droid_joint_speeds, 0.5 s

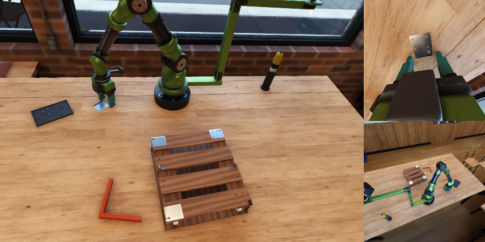R joints 53 25 -37 133 22 35 -78, 20 -299 12, 0 0 -100, -72 -70 0, 61. Camera 837 -120 778, -66 14 -74, 12 99 8

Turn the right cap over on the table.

[0.00, 0.00, 0.00, 0.00, 0.00, 0.00, 0.00, 0.42]
